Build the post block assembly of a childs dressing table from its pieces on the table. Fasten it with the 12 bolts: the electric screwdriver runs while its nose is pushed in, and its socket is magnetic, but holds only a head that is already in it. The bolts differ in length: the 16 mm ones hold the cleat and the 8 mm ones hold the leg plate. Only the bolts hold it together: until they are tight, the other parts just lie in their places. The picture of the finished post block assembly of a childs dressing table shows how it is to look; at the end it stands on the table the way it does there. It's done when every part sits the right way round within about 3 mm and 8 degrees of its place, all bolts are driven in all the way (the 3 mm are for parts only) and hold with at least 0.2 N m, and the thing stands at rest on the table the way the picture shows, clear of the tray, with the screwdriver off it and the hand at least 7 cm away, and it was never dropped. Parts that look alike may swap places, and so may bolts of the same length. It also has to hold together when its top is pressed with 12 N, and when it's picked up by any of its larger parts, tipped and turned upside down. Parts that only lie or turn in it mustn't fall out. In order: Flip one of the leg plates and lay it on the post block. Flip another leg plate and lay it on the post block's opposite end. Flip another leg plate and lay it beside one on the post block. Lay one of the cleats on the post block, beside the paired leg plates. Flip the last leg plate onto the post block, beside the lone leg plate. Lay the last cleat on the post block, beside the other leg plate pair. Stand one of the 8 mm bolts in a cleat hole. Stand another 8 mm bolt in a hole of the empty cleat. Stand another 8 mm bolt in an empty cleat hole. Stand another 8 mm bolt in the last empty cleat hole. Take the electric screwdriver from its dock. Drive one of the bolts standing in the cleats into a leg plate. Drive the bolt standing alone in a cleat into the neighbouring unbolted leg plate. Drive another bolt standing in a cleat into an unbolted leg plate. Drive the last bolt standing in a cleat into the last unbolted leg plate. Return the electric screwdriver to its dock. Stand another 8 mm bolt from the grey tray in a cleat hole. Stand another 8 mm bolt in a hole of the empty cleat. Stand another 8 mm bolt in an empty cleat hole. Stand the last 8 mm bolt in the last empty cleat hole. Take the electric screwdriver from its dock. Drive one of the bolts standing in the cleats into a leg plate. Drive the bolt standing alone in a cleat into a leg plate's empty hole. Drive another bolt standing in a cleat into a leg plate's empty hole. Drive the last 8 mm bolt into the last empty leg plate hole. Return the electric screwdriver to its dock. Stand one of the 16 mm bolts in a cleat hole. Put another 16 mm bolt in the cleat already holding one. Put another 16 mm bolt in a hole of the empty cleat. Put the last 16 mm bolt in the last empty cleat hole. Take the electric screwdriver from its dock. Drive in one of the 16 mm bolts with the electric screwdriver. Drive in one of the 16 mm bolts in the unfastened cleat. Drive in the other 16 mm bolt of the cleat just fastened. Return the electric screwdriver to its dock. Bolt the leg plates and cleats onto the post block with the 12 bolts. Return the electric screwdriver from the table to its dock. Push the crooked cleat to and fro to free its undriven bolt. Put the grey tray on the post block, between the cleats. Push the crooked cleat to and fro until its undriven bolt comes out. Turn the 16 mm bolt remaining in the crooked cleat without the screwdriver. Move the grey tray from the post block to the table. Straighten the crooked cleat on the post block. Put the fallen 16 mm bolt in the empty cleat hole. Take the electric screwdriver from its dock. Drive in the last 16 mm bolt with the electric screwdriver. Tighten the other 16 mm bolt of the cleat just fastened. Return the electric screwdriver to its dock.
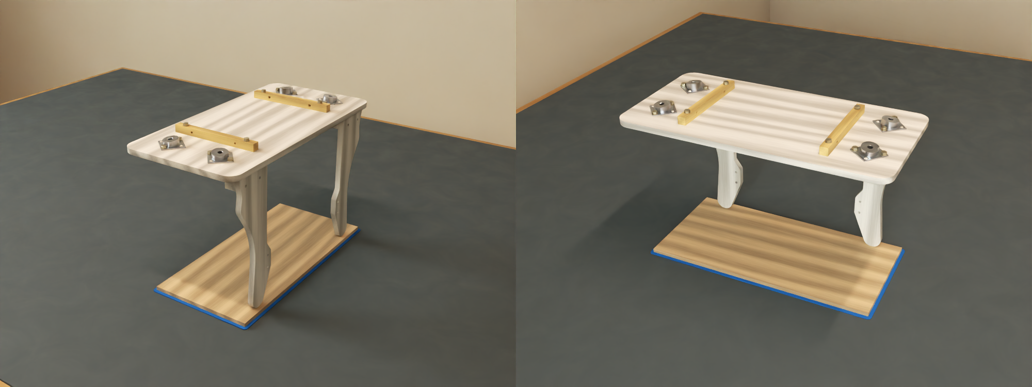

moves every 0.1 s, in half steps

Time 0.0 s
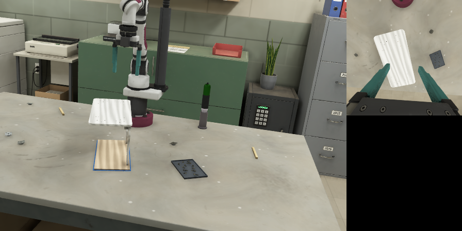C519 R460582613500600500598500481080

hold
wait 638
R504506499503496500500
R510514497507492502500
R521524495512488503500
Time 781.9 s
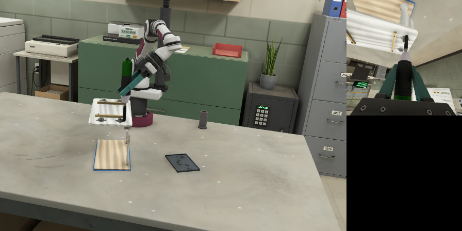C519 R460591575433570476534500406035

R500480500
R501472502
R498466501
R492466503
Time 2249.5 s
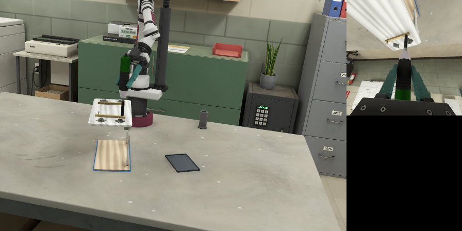C519 R461587582468569435590500457035

R501492502
R501488502
R501484502
R500484500502500499500
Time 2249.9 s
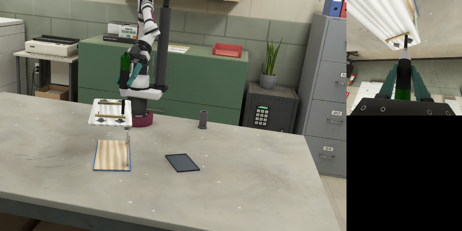C519 R461585582468570436590501457035

R499486498
R500490500
R500492500
R500494500
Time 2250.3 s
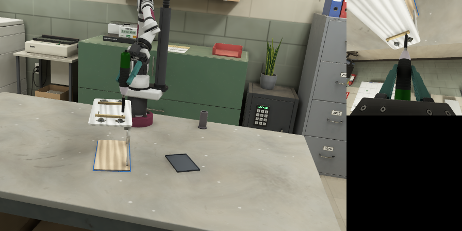C519 R461583582469570436590501457035

hold
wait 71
R500496500
R500492500
R501486502
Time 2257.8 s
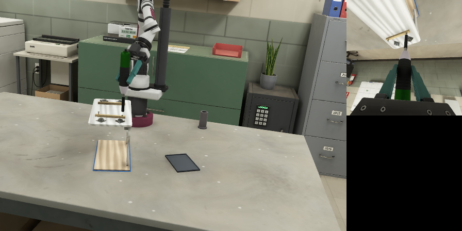C519 R461583582468570436590501457035

R507480502
R521480502502500499500
R542486503503498498500
R565496507504498495500
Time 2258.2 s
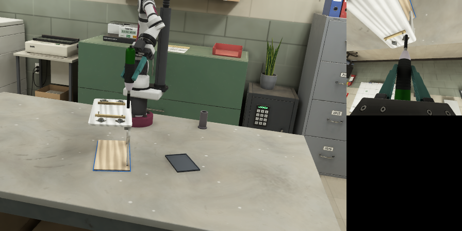C519 R467579583470571437590500457035

R584510512505498494500
R599520516507500492500
R606526519507500492500
R607526523507498492500
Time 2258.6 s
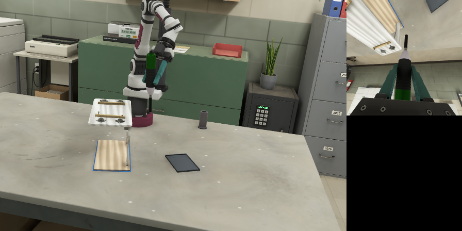C519 R487584587473575440590498457035

R604524530507498492500
R605522534505500494500
R605522537505500494500
R603518541505500494500
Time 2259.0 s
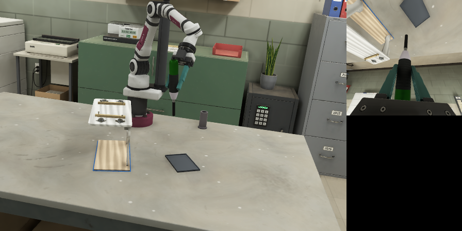C519 R509588594475579443590497456035

R601516545505500494500
R600516548504500495500
R596514548501500494500
R592512554501500494500
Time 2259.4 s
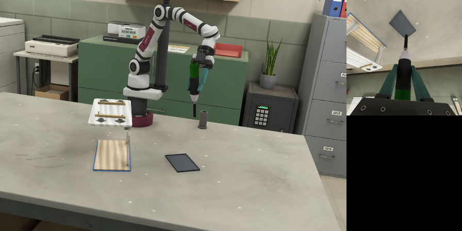C519 R529591604478580444589494456035

R590514558504500495500
R586516563
R582516566502502496500
R577514570
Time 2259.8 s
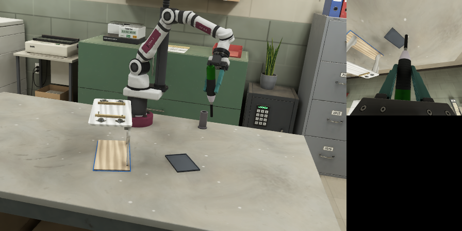C519 R547594618479581446589493455035

R572512576502502496500
R565510581
R560512585
R555514591502502499500
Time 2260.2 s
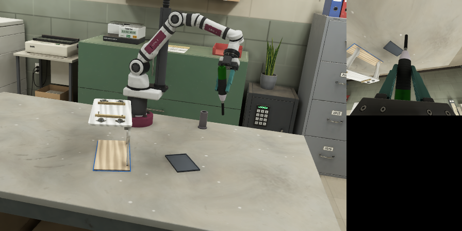C519 R560597635480582446588491454035

R546516595
R537516600501502502500
R528516601501504502500
R519516603500504503500
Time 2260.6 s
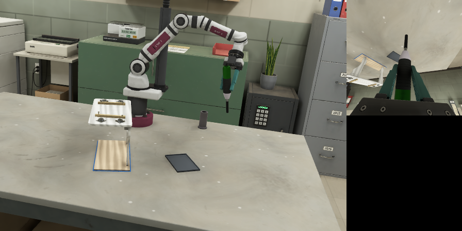C519 R566600653479582447587492452035

R509516606499502506500
R500518607500502507500
R490518607499502508500
R479516605496504508500
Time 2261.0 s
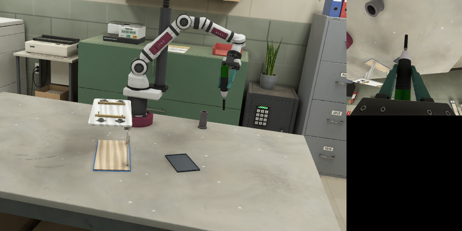C519 R567603675475580446587495451035

R466514602493504510500
R457514597492504513500
R450512590492502513500
R448512581491502512500
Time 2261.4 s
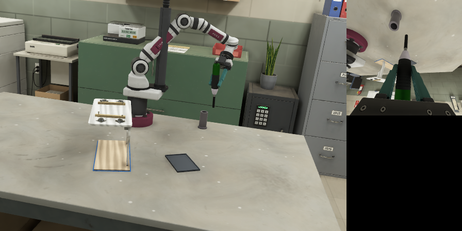C519 R557607697468574441587498450035

R454518562492502509500
R465528543495502506500
R478540524496502505500
R490548510
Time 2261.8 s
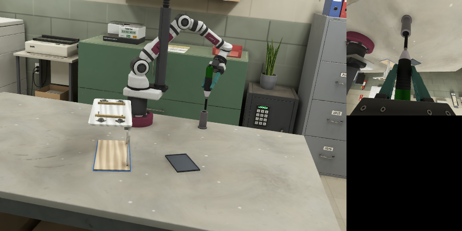C519 R551614705464569438586499449035

R497550502
R497550500
R500550500
R502548499
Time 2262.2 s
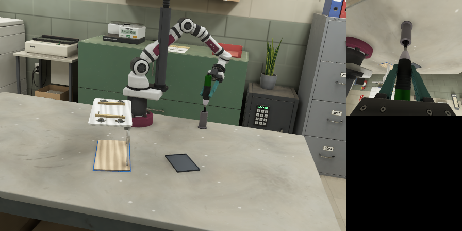C519 R550625705464569438586500449035

R502544499
R500536500
R498530501
R498522501
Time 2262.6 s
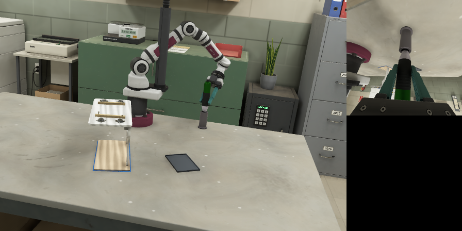C519 R550633705464569438586500449035

R501516502
R501512502
R501506502
R501502502
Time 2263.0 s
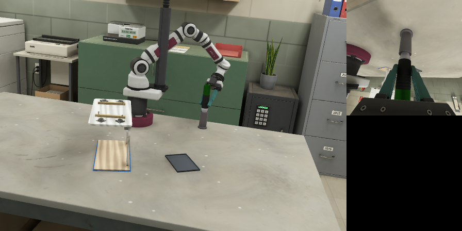C519 R550635705464569438586500449035

hold
hold
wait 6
R501502502500500497521
hold
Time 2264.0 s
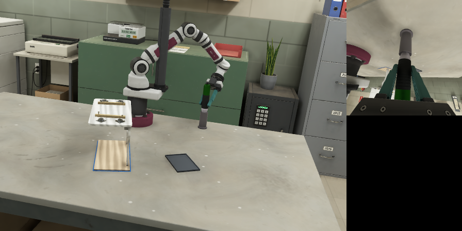C519 R550635705464569438586499449035

hold
hold
hold
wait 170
R504498505
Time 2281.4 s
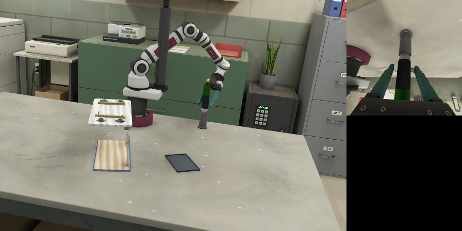C519 R550635705464570438586499449056

R508498514
R516496528
R524494539
R530488550
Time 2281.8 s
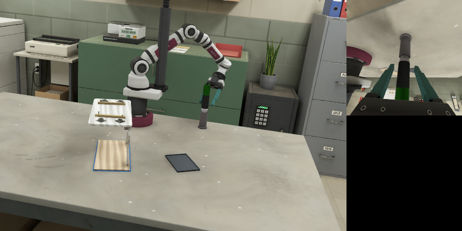C519 R554634711464570438586499449056

R532482553
R534474552503498500500
R533470545507496502500
R533468531512492503500
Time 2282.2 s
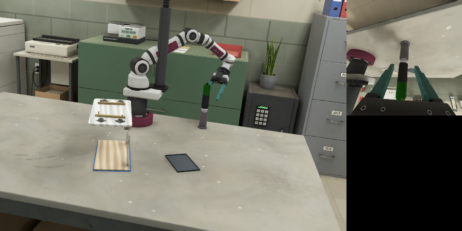C519 R559630721464570438587500450056

R533468511519488506500
R533470488524484509500
R535474469528482511500
R533476453528480511500
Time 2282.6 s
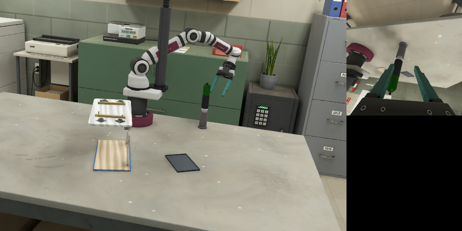C519 R567623720465578448591514461056

R533480443530480513500
R530482436528480511500
R525484429530480510500
R520484423529478509500
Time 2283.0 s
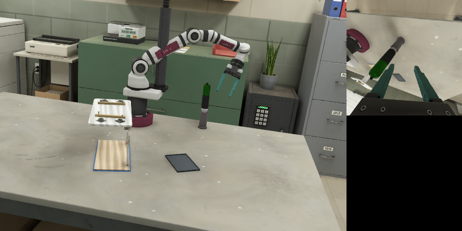C519 R573619709465584459593527476056

R518486417529476509500
R515486409528476507500
R510488406529476506500
R503490400528476504500
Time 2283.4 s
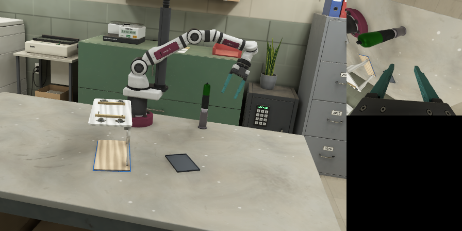C519 R576616689465590474593537502056

R498492400526476501466
R489494398524476499500
R484494398524476499500
R475494396523476498500
